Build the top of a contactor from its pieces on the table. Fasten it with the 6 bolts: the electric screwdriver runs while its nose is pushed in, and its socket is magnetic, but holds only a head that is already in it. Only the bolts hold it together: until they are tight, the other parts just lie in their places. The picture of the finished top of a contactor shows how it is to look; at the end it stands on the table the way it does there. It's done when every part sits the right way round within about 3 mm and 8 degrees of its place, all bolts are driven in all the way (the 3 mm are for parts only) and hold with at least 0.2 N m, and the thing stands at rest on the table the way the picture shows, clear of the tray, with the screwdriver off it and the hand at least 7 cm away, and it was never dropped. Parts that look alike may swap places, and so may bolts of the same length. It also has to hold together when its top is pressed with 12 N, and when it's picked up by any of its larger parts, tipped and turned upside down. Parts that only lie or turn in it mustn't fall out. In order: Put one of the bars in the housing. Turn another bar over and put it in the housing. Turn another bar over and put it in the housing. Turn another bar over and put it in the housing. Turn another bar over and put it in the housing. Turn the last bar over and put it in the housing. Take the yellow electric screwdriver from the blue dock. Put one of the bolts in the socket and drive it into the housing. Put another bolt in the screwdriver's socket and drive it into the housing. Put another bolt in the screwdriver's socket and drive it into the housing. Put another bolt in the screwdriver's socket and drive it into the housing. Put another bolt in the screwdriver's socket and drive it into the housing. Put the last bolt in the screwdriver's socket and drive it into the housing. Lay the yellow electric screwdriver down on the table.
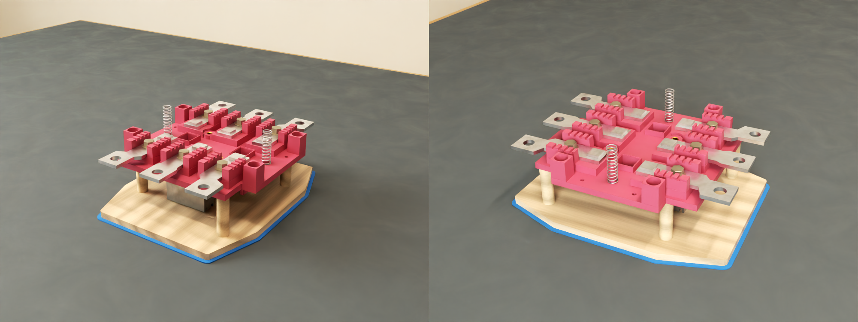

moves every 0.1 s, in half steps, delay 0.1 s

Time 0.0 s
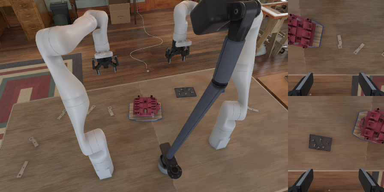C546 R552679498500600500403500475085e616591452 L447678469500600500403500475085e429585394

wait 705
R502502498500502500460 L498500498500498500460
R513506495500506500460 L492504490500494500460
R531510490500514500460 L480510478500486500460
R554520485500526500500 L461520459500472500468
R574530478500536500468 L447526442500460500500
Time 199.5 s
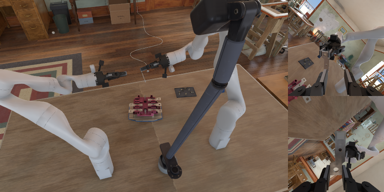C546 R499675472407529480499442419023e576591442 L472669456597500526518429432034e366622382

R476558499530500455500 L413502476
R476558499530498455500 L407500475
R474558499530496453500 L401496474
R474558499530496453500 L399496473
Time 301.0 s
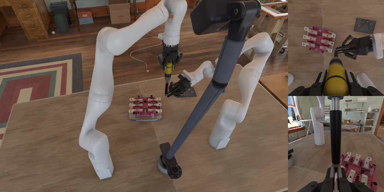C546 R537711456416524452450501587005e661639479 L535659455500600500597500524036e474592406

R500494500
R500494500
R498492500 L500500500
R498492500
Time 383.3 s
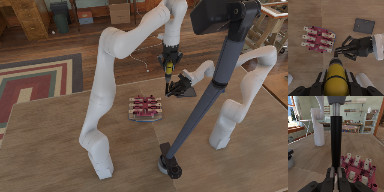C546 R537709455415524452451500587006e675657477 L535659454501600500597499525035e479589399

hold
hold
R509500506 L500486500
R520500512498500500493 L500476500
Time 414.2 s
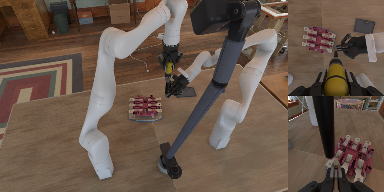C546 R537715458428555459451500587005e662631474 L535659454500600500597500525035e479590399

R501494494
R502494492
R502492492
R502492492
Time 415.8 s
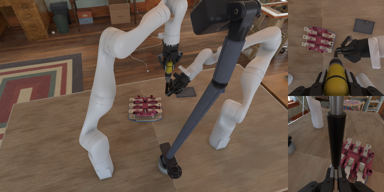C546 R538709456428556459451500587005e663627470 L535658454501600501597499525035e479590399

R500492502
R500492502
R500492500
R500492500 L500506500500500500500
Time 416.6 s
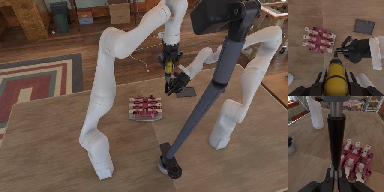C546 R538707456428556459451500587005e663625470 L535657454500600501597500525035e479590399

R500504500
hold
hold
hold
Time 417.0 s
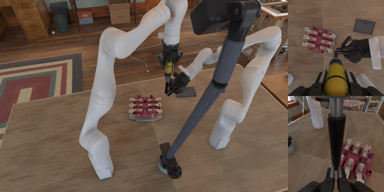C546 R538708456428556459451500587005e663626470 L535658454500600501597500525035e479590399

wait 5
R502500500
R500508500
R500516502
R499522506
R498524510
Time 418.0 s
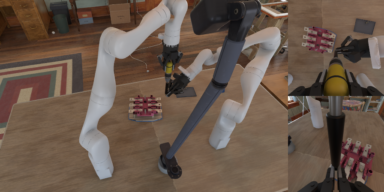C546 R538710456428555459451500587005e663628471 L535659454500600500597500525035e479590399

R498522512
R498518512500500498500
R498510508
hold
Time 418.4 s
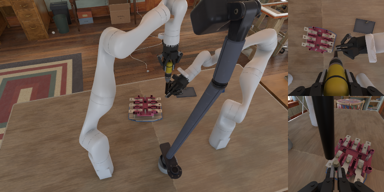C546 R537714458428555459451501587005e662631474 L535659454500600501597499525035e479590399

hold
hold
R500500500
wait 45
R501496496499500504500
R501492494497500505500
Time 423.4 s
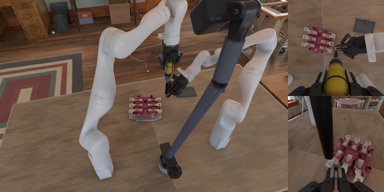C546 R537714458428556459451501587005e661631475 L535659454500600501597499525035e479590399

R502492492494500507500
R501492494494500509500 L500498500
R502494492494500511500
R504492493496500509500
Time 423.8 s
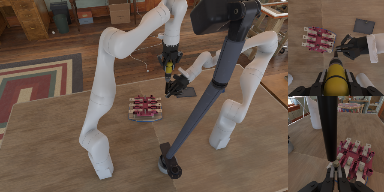C546 R537713457425551457451501587005e665636475 L535659454500600501597499525035e479590399

R503492495496500507500
R503490496
R500488498498500502500
R500488500
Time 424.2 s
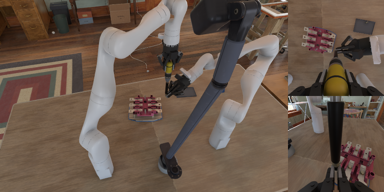C546 R538711456423546456451500587005e669640475 L535659454500600501597499525035e479590399

R500492502
R500494502
R500494500
R498492498
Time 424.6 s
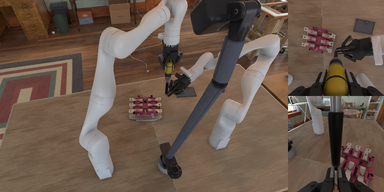C546 R538709456423546456451501587005e669639474 L535659454500600501597499525035e479590399

R498492498
R500492500
R500492500
R500492500
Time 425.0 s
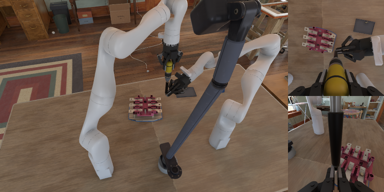C546 R538709456423546456451501587005e669638473 L535658454500600501597500525035e479590399

R500490500
R500490500
R500492500
R500494500
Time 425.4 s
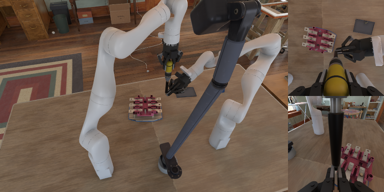C546 R538708456423546456451501587005e669637473 L535658454500600501597499525035e479590399

hold
hold
R500500500
R500504500
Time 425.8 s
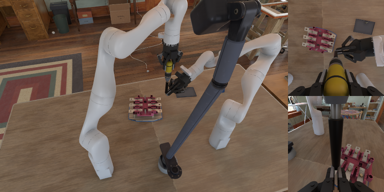C546 R538707456423546456451501587005e669637473 L535658454500600501597500525035e479590399

hold
hold
hold
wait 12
R500500500500500500514
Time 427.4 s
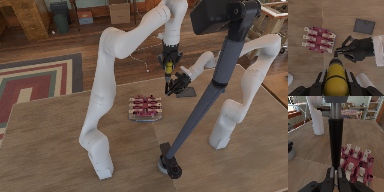C546 R538708456423546456451501587005e669638473 L535658454500600501597500525035e479590399

R500500500500500500512
hold
hold
R507500504 L498488500
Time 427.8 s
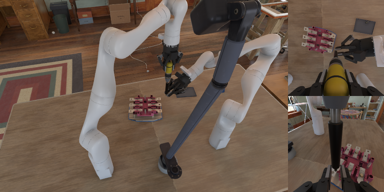C546 R537708456423546456451501587018e669638473 L535659454500600500597500525035e479590399

R518500510 L498480498
R535504528503500496493 L495468497
R553512548509498488500e502458472 L484460497
R565520569517498477500 L462472494
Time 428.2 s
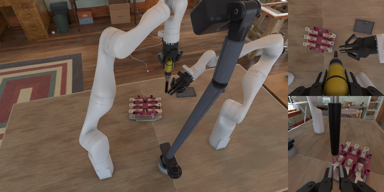C546 R541708458423547456451500587011e671637471 L535656454500600501597499525035e479589399

R567528581523496466500 L437504491
R563534589527494461500 L420532490
R559534590529494459500 L413542488
R561534590529496457500 L411540488
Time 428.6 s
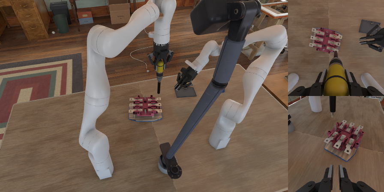C546 R556714476438570465448498586011e665622465 L521657452501600501597499525035e471585393

R563532591527494457500 L411542486
R567532591527494457500 L411544486
R569532590527494457500 L411544486
R569532590527494457500 L420544490502500502500
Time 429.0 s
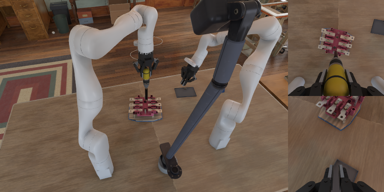C546 R570721495463590479444497583011e651610464 L503667449501600501597499524035e460580384

R569534592528494455500 L440546492
R564536587527494459500 L463548492
R552542574521494466500 L476548495
R536544552515496475500 L488542498
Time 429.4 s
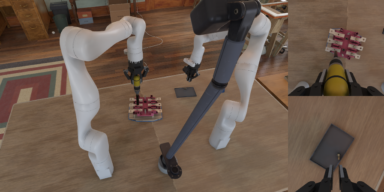C546 R584728513491599494440499580011e636606467 L491677447500600501597500524035e455578378

R515544526509498486500 L496534501
R502534509 L502522502
L502510500
R498504500
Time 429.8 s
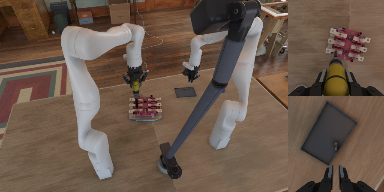C546 R587736518500600499439500579011e630608472 L490684448500600501597500525035e456579380

hold
hold
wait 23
R498502498 L500500500
R493508494
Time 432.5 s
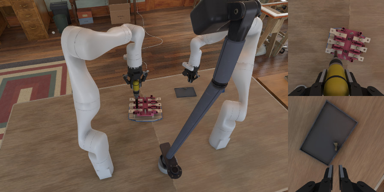C546 R587736518500600500439500579011e629608472 L491684448500600501597500524035e456579380

R484518489 L498502498
R475528483 L498502498
R475532483 L500504498
R480530486500498500500 L500504500
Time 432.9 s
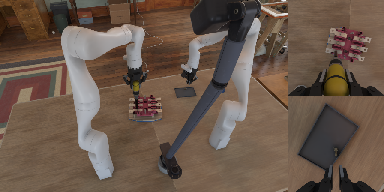C546 R584740516500600500439500579011e627609473 L490685447500600501597500524035e456579380

R489526492 L500506500
R495520495 L500506500
R498516498 L502506500
R500514500
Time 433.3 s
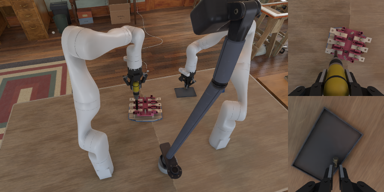C546 R581745513500600499439500579011e624611476 L490687447500600501597500524035e456579381

R496510499
R498506500
hold
hold
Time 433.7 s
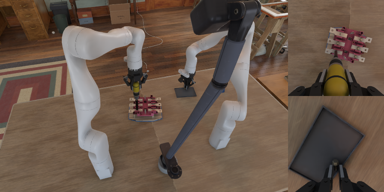C546 R581747513500600500439500579011e624612477 L491687447500600501597500524035e456579381

R500498500500500500489
hold
hold
hold
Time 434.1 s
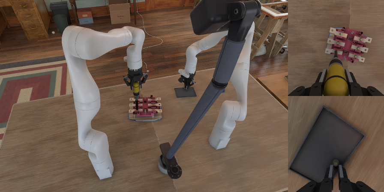C546 R581747513500600500439500579005e624612477 L491687447500600501597500524035e456579381

hold
R497500493
R493500484
R490500480
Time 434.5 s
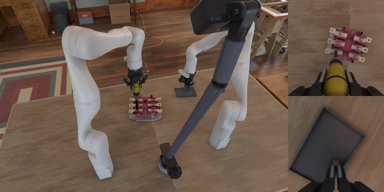C546 R581747513500600499439500579004e624612476 L491687447500600501597500524035e456579381

R492500480
R495500487
R499500496500500500514
R500500500500500500505
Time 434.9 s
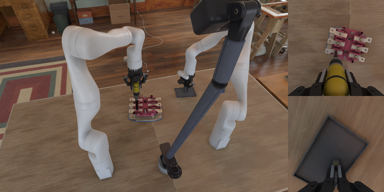C546 R579747509500600500439500579004e622610475 L491687447500600501597500524035e456579381

hold
hold
hold
hold
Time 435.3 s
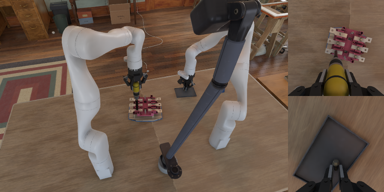C546 R579747509500600500439500579011e622610475 L491687447500600501597500524035e456579381

hold
R500504500
R500506500
R500506500
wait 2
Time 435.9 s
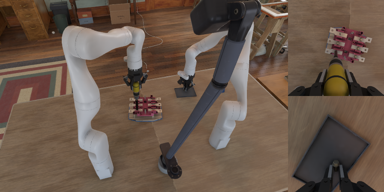C546 R579748509500600500439500579011e622611476 L491687447500600501597500524035e456579381

R500500500500500500489
hold
hold
hold
hold
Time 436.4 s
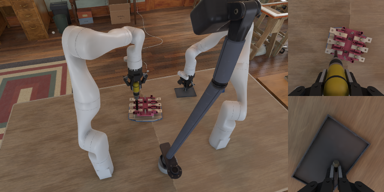C546 R579748509500600500439500579005e622611476 L491687447500600501597500524035e456579381

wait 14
L500502500
L500506500
L500512500
L500512498
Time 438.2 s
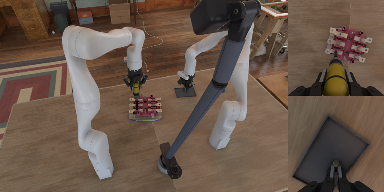C546 R579748509500600500439500579005e622611476 L491688447500600501597500524035e456579381

L500516498
L500514498
L500512500
L500514500
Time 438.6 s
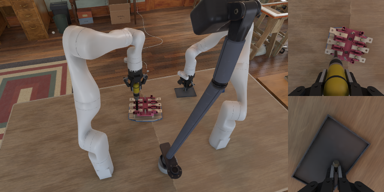C546 R579748509500600500439500579005e622611476 L491689447499600502597500524035e456579381

hold
L500516498
hold
hold
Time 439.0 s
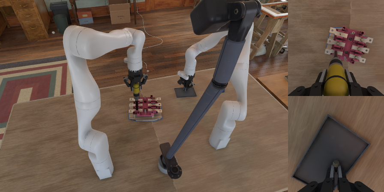C546 R579748509500600500439500579005e622611476 L491689447499600501597500525035e456579382

L498516498
hold
hold
hold
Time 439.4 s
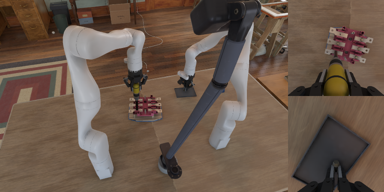C546 R579748509500600500439500579005e622611476 L491690447499600501597500524035e456579382

L500514498
L500514498
L500514500
L500516500
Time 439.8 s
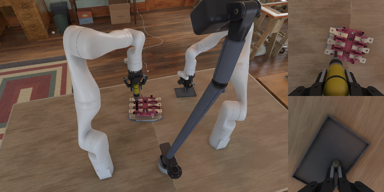C546 R579748509500600500439500579005e622611476 L491690447499600502597500525035e456579382

hold
L498514498500500498500
hold
L500514498
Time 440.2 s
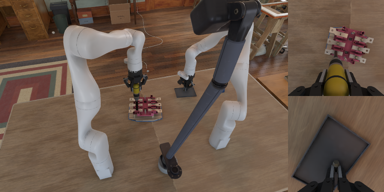C546 R579748509500600500439500579005e622611476 L490690447500600501597500524035e456579382

hold
L500514498
L500514498
L500516498
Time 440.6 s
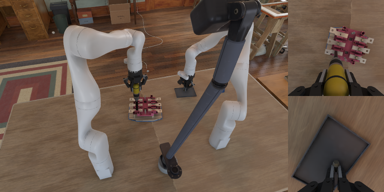C546 R579748509500600500439500579005e622611476 L490691447500600501597500525036e456579382

hold
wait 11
R500498500
R500486500
R497472495500500502500 L500512498
